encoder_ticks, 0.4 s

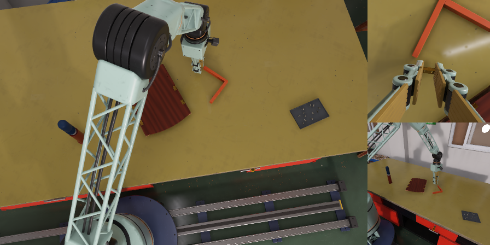R joints 31 44 96 -8 40 -90, 720 -452 68, -3 -8 -100, -90 43 0, 21. Torso joints 25. Base. Camera 107 -308 1235, 30 -3 -95, -14 -99 -1
2403,2543,3140,1961,2503,1025,21,25,0,0,2048

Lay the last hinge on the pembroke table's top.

2379,2521,3193,2017,2461,814,0,25,0,0,2048
